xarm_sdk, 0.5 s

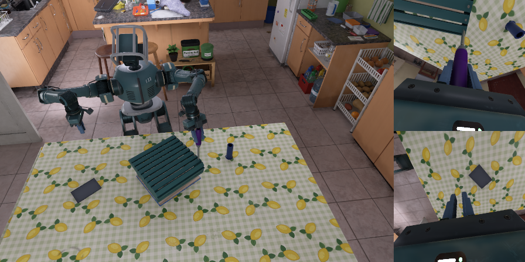R 390 -351 351, 0 0 -100, 99 -17 0, 14. L 655 213 349, 36 11 -93, -30 95 -1, 31. Base. Camera 1519 -70 1283, -69 22 -70, 32 95 -2
right.set_servo_cartesian([390.2, -351.5, 350.7, 179.8, -0.1, 80.3])
right.set_gripper_position(107)
left.set_servo_cartesian([655.0, 213.1, 348.7, -179.6, 22.0, -162.3])
left.set_gripper_position(236)
base.move(0.0, 0.0, 0.0)

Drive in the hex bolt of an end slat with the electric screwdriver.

right.set_servo_cartesian([389.9, -351.5, 350.8, 179.8, -0.1, 80.3])
left.set_servo_cartesian([653.1, 212.1, 341.9, -179.6, 22.0, -162.3])
left.set_gripper_position(6)
